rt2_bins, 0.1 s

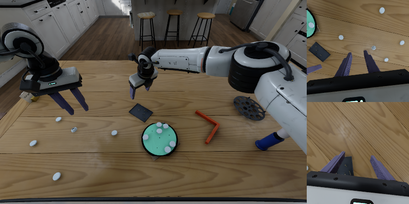R 606 74 79, 26 22 -94, 65 -76 0, 92. L 423 296 170, 0 0 -100, -37 93 1, 42. Base. Head 0 50. Camera 147 1 543, 64 0 -77, 0 -100 0

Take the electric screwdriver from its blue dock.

0 127 113 132 128 131 125 82 132 117 130 128 128 141 181 128 128 128 128 128
